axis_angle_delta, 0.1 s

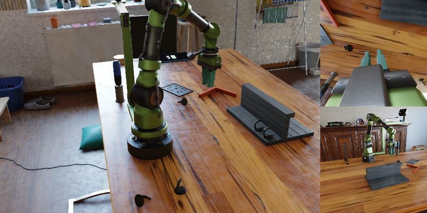R 295 194 909, -2 3 -100, 39 -92 -4, 22. Camera -171 -1057 1447, 18 88 -44, 97 -22 -4

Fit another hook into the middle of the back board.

position: -2.6 4.6 0.1; rotation: 0.20 0.14 0.97 4.1
